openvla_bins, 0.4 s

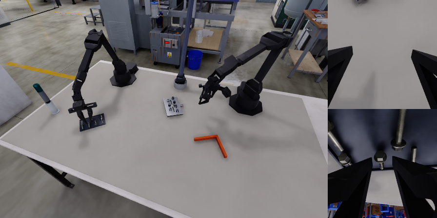R -455 76 944, 19 94 29, 94 -26 24, 22. L 224 -56 933, -28 60 75, 33 -67 67, 66. Camera 738, -2 -71 -71

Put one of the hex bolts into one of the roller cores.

127 131 132 128 129 128 87 128 128 128 128 128 128 255
